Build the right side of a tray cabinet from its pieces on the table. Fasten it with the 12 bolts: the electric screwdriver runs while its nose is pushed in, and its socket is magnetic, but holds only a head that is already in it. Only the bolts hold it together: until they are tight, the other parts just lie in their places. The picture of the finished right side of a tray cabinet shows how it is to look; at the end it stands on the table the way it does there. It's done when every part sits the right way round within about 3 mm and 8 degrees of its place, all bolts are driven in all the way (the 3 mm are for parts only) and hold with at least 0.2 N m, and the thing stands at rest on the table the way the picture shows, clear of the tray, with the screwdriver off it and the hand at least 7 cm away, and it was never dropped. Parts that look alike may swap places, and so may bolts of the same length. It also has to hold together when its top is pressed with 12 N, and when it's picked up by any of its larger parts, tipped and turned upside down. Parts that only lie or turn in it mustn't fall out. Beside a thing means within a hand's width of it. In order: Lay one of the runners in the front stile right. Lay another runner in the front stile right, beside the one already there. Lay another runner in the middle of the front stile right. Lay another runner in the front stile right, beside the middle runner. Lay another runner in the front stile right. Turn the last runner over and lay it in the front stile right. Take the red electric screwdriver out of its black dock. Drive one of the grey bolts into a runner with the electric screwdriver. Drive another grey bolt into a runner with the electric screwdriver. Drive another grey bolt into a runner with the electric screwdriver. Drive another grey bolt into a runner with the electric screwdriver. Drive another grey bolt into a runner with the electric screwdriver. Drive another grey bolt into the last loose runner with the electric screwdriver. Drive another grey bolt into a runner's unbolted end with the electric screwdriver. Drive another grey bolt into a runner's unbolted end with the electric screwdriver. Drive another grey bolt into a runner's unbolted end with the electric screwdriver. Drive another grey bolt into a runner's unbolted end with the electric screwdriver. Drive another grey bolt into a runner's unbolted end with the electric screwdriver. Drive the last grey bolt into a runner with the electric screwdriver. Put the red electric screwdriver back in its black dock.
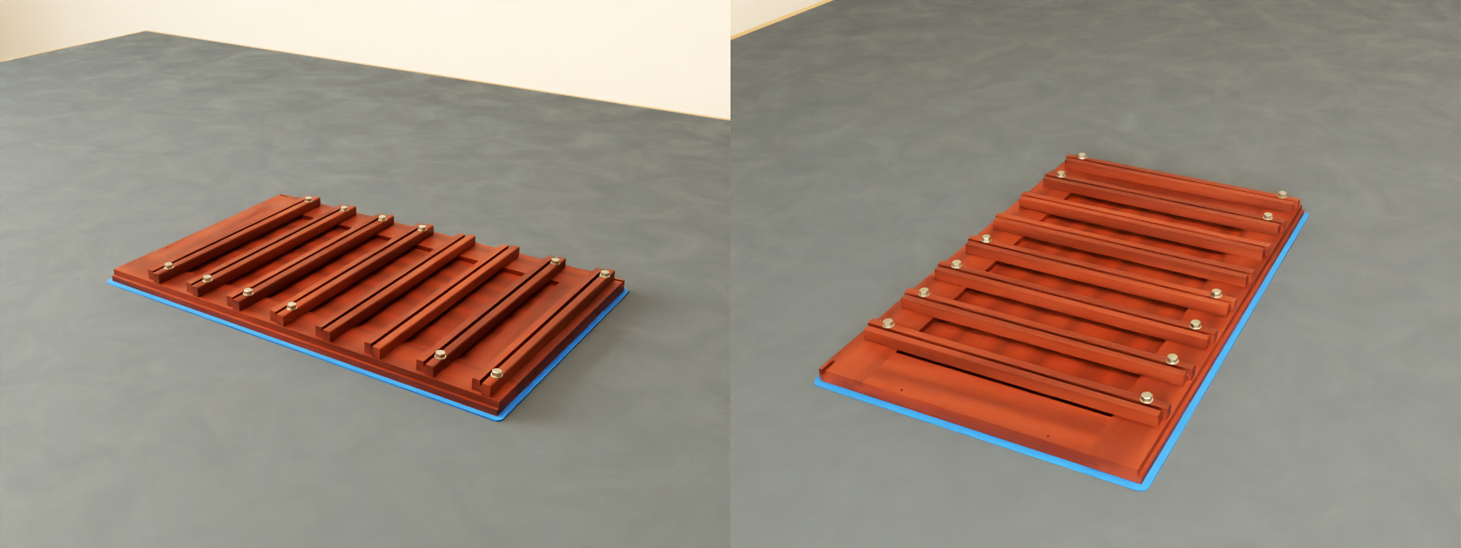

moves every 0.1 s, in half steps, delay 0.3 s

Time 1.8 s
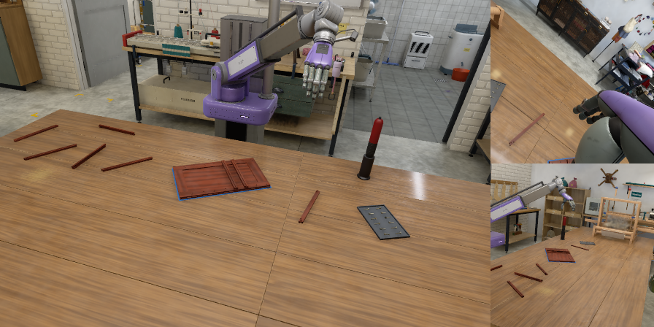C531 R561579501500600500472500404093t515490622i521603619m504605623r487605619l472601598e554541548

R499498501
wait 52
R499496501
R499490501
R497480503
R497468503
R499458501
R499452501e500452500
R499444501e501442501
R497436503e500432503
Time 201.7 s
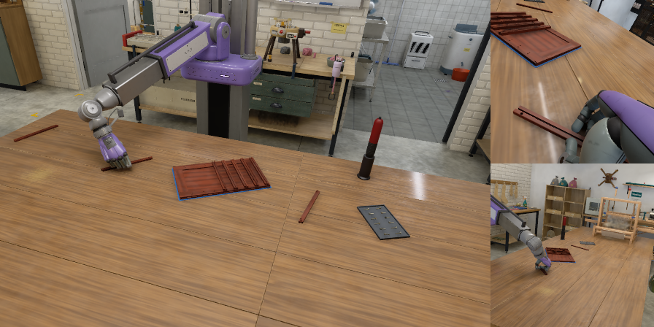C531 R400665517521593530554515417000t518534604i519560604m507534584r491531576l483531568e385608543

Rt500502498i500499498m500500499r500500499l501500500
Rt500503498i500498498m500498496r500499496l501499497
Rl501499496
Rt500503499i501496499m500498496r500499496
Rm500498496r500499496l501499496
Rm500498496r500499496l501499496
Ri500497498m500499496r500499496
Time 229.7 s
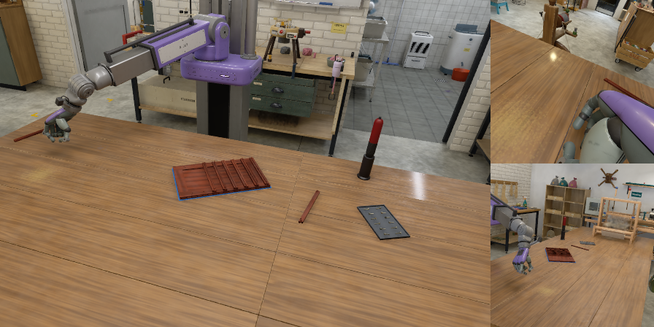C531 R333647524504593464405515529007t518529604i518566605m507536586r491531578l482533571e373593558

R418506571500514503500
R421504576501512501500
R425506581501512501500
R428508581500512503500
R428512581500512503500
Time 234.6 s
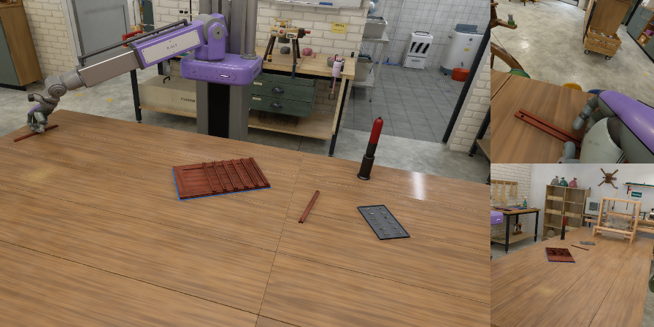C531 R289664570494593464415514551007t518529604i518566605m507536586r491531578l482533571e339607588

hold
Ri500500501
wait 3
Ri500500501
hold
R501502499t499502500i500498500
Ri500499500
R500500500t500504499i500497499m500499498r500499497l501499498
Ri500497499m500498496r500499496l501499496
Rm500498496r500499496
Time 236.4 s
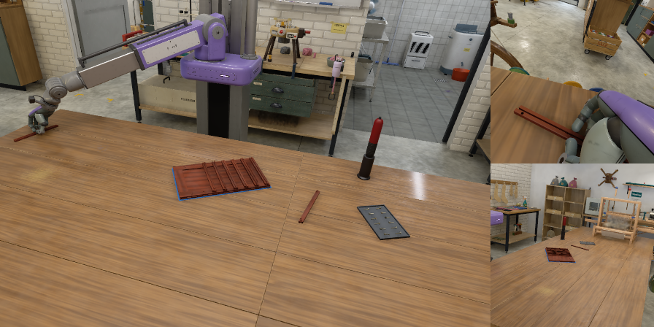C531 R289665570494593464415514551000t518535603i519560603m507533580r492530572l483531564e339608588

R500500500t500502500i499500500l500501502
Rt500502499i500498499m500499499r500500499l501500499
Rt500502498m501498496r500499496l502499497
Rl502499496
Rm500498496r500499496l501499496
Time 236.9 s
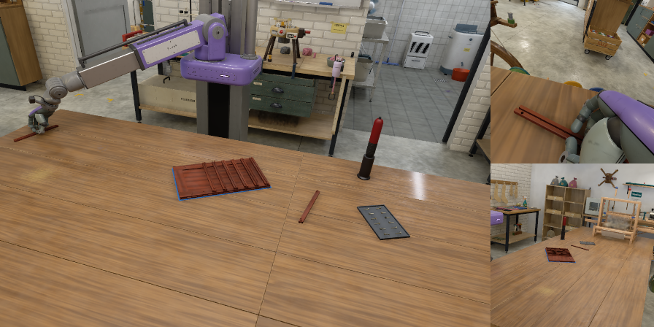C531 R289665570494593464415514551000t518536604i519559604m506536587r492531578l482532571e339608588

Rm500498496r500499496l501499497
Rm500498496r500499496l501500497
Rm500499496r500499496
Rm500500497l501500498
Rm500500497r500500497l500500498
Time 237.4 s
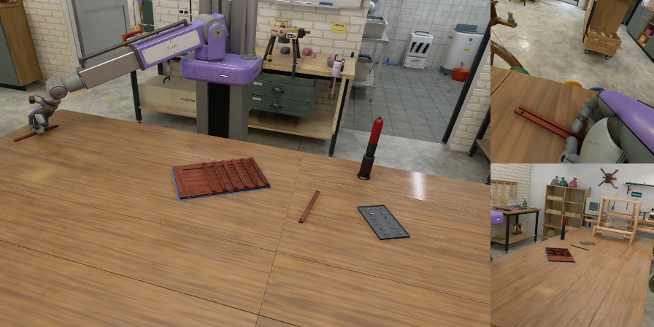C531 R289665570494593464415514551000t518536603i519559604m507533580r492529572l483530565e339608588

hold
Rm500500498r500500498
R500498500r500501498
R500496500
R500490500
R500482500
R500474500t500503499i500497499
R500468500
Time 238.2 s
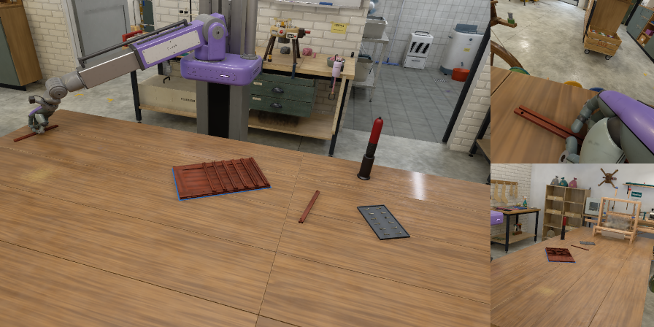C531 R289664570494593464415514551000t518537603i519559604m507533576r492530568l483530562e339607588

R501470501
R503476503t500504498
R503486503
hold
hold
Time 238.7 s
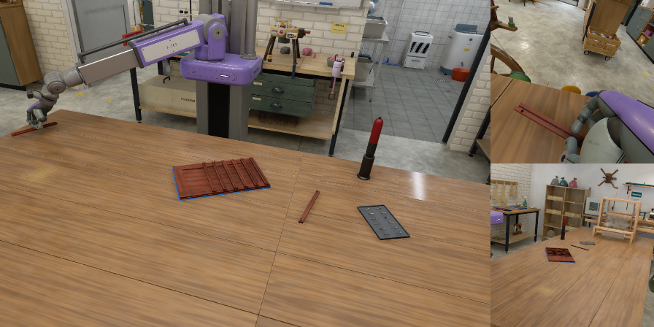C531 R289659570494593464415514551000t518536604i519558604m507533575r492530568l483530562e339603588

hold
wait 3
Rt501504497
hold
hold
hold
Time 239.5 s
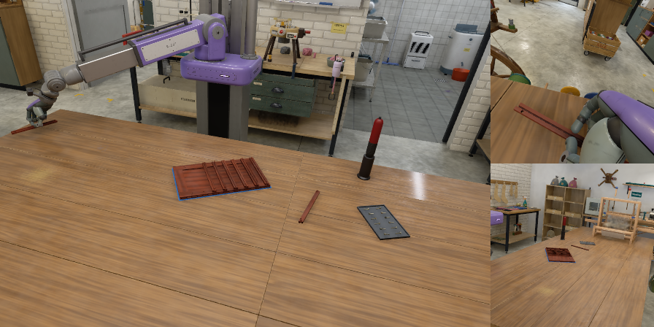C531 R289657570494593464415514551000t517537604i519558604m507533575r492530568l483530562e339602589

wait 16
R506496492
R514494480500498500500
R530492460500496500500
R546492439500492500500
R562490423500488500500
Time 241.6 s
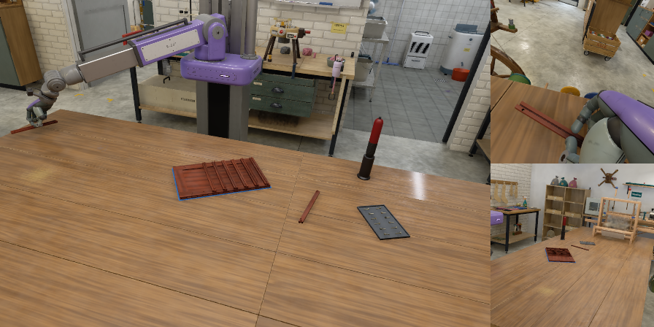C531 R290657569494593464415514551000t518537604i519558604m507533575r492530568l483530562e340601587

R569486416500488497500
R574484415500488497500
R575484416500488497500
R581486419500486497500
R582486424500486497500
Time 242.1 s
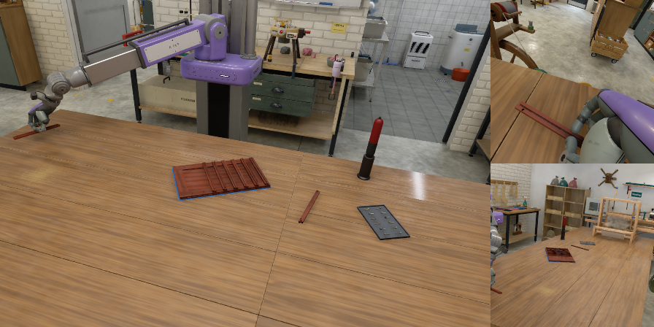C531 R301655554497593464412514545000t518537604i519558604m507533575r492530568l483530562e349600577

R583488428500486497500
R585488432500486497500t500504497
R587488432499486499500
R587486435499488499500
R587488441500488497500
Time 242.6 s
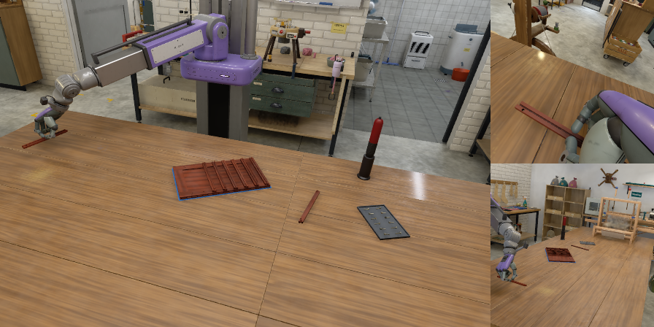C531 R323652533503594465407516534000t518537604i519558604m507533575r492530568l483530562e368596560

R589492445500486497500
R594492448500486497500
R599488449500486497500
R598486452500488497500
R603488454501486499500
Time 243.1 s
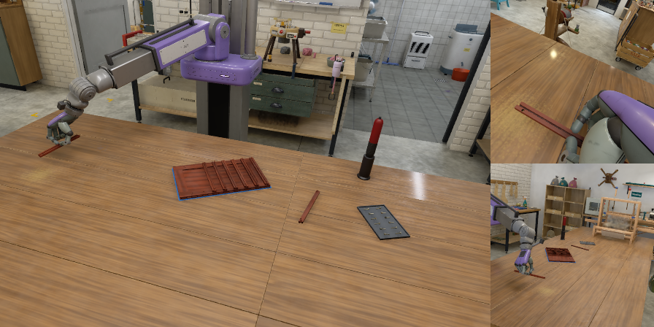C531 R343650518507594465405517525000t518537604i519558604m507533575r492530568l483530562e382594552

R603490457501486499500
R598494458500486497500
R598498461501486496500
R604500461501486496500
R611500465500486497500
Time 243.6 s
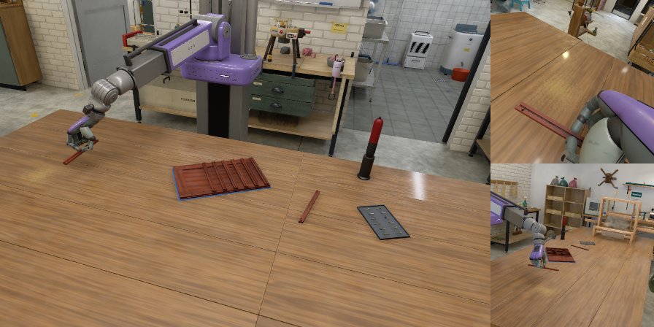C531 R368647506512594468402517514000t518537604i519558604m507533575r492530568l483530562e402592544

R611500471500486497500
R608500476500486497500
R605498479500486497500
R606500484501486499500
R606504489503486497500
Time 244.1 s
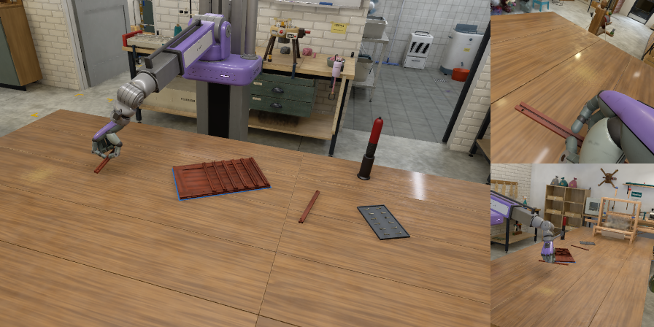C531 R394648497517594470402519503000t518537604i519558604m507533575r492530568l483530562e421591538

R609508492501486496500
R610508493500486497500
R610508496501486499500
R609506498503486497500
R608504499501486496500
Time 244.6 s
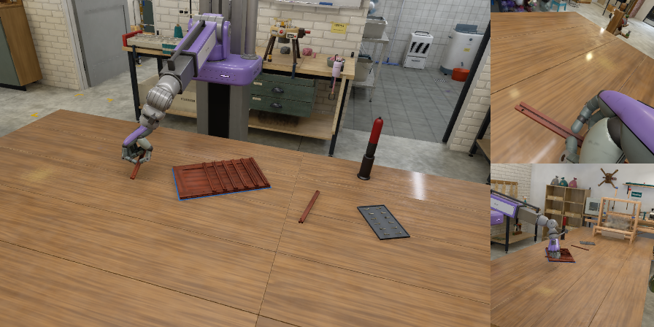C531 R421649492521594474402520492000t518537604i519558604m507533575r492530568l483530562e442592536

R603504503500486497500
R603506509501486499500
R602510516503486497500
R585516516503488497500
R558522514500490497500
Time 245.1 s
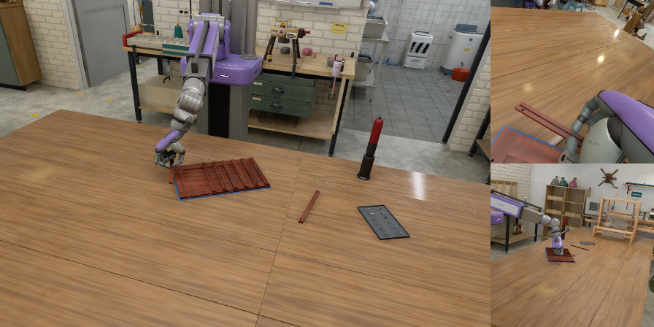C531 R449651491525594477404521481000t518537604i519558604m507533575r492530568l483530562e462593536

R531522509
R513518504
R501512501
hold
hold
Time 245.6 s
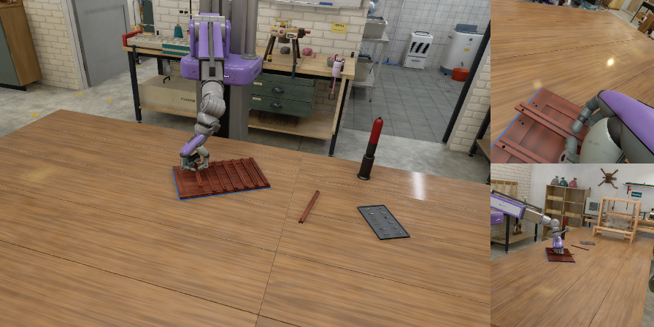C531 R467655494528594480406522473000t518537604i519558604m507533575r492530568l483530562e476596540

hold
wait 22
R500500503500498500500
R500506503
R499512504500498500500
R499516504499498499500
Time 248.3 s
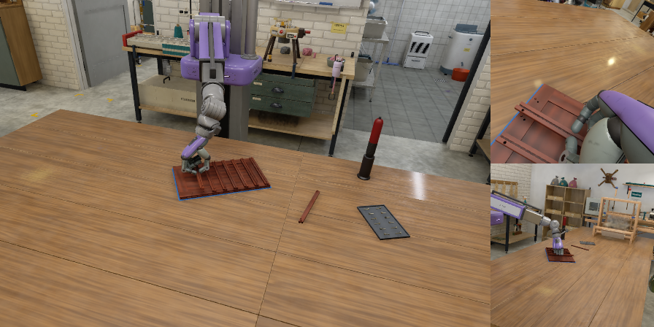C531 R468657494528594481407522472000t518537604i519558604m507533575r492530568l483530562e476598539

R500516506
R500514503
R499508501
R499504501
R497502503
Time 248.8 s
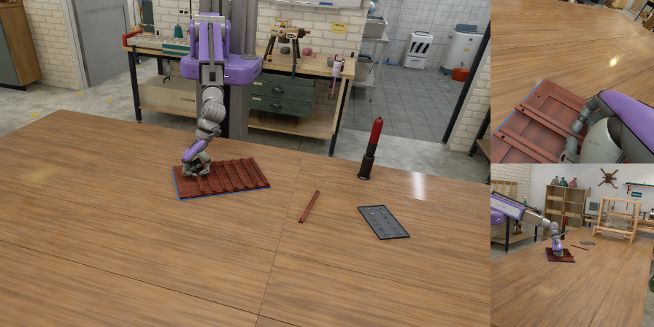C531 R468661495529594481407523471000t518537604i519558604m507533575r492530568l483530562e476601540

R497502503
R497502503
hold
hold
hold
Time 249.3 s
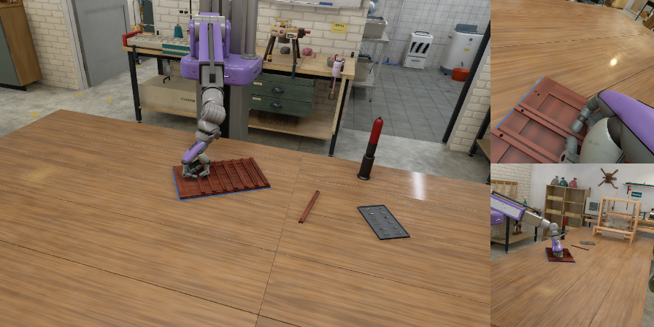C531 R468662495529594481407523471000t518537604i519559604m507533575r492530568l483530562e475602540

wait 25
Rt499503498i500498499
Rt500501500i500499500
Rt500499500i500501500r500499500
Rr500501500
Rt500498500i500501500r500501500
R500500500i500501500r500500499
Rt500496501i499504501
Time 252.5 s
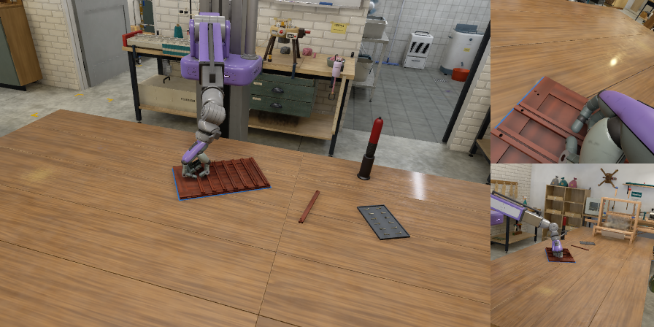C531 R468662495529594481407523471000t518536604i519559604m507533575r492529568l483530562e475602540

Rt500495501i499507501m500501503r500500502l500500502
Rr499500505l500500504
Rt500498500i500502501m500501503r499501507l500500505
Rm500501503r499501507l500500504
Rm500501503r500501503l500501502
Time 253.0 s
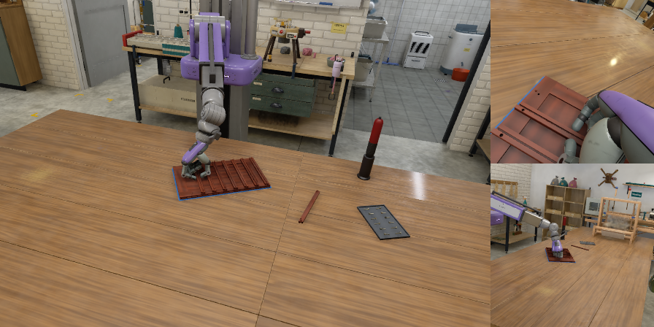C531 R468662495529594481407523471001t518532604i518563605m507533576r492530568l483530562e476602540

R499498501m500501503r500501503l500502504
Ri499500500m500501503l500502504
R499494501m500501503
R500488500m499501503
R500480500m499501503
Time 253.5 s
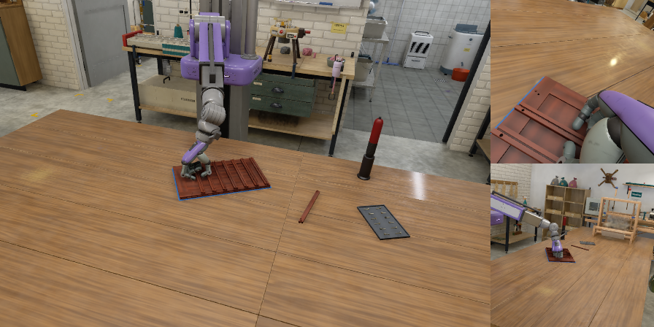C531 R468662495529594481407523471005t518530604i518565605m507535581r492531577l482531568e476602540

R500464500499500501500t499500500
R499450501494500503500m500501502
R500446503493500504500m500501502
R501454501491502503500
R500472500m500500501
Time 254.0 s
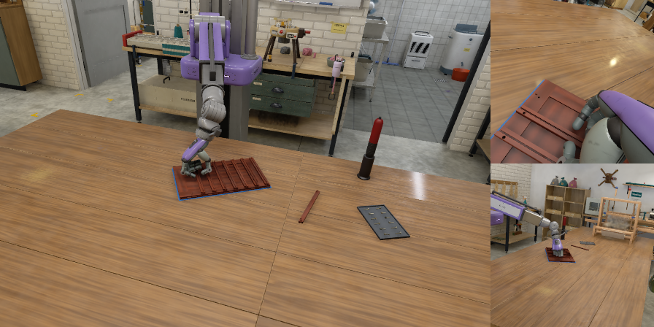C531 R468659495529594480407522471005t518530604i518565605m506536585r492532578l482532570e476599540

hold
hold
hold
hold
hold
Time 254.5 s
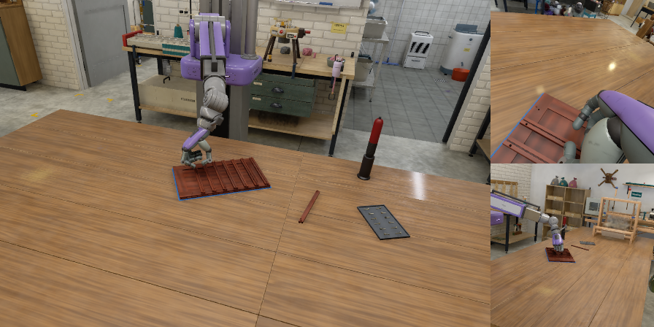C531 R468650495526593476406519471005t517530604i518565605m506536586r492532578l482532570e477593543

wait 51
R499496501
R499486504
R499474504
R500462506
R501456504
R500460506
R500470503
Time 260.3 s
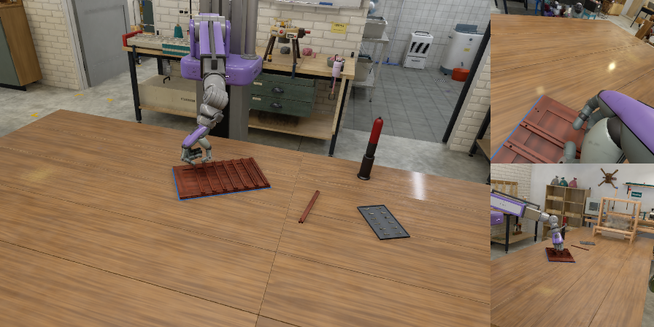C531 R468646495527593476406519471005t517530604i518565605m506536587r492532578l482532570e477589543

hold
R499494501
hold
hold
hold
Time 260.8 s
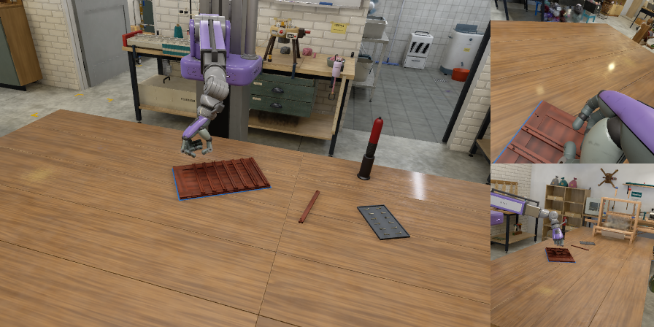C531 R469640495527593476406519471005t517530604i518565605m506536587r492532578l482532570e477584544

hold
B500504500
B499511500
B498519500
B497527500
B496534500
B495542500
B495549500
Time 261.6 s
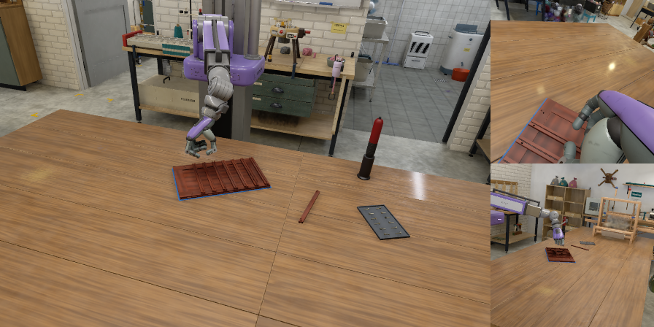C531 R475640494527593476406519471005t517530604i518565605m506536587r492532578l482532570e484584543

B494555499
B494559499
R499498501 B493564500
B493569500
B493570500
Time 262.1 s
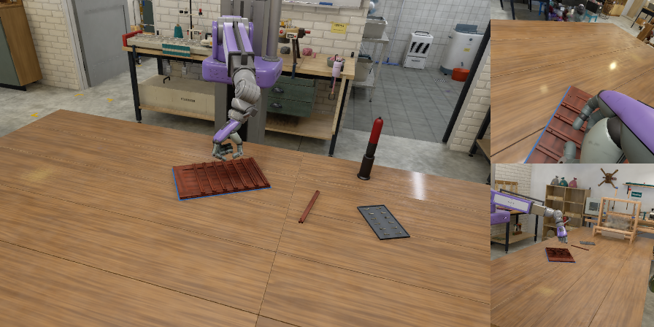C531 R500640490527593476406519471005t517530604i518565605m506536587r492532578l482532570e509584539

B492572500
B492574500
B492575499
B493573499
B492572500
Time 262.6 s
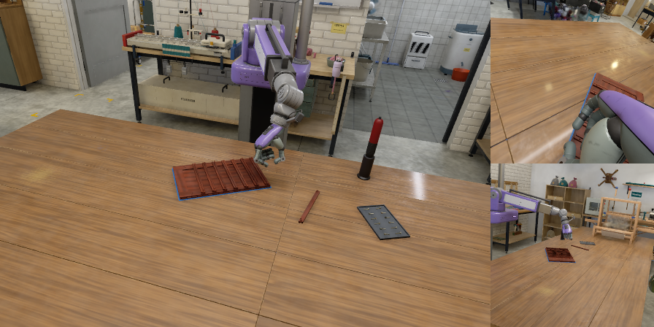C531 R536640484527593476406519471005t517530604i518565605m506536587r492532578l482532570e545584533

B493568500
B493565500
B494561500
B494556500
B495549500
